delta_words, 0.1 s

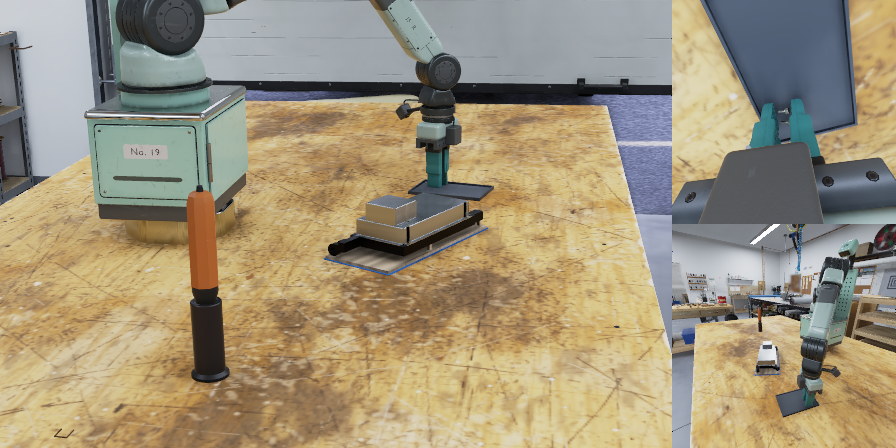R 193 555 2057, 0 100 -1, -53 -1 -85, 16. Camera 570, -1 30 95, 100 2 0

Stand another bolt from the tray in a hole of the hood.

R down 2 near 1 tipaway 0 open 1
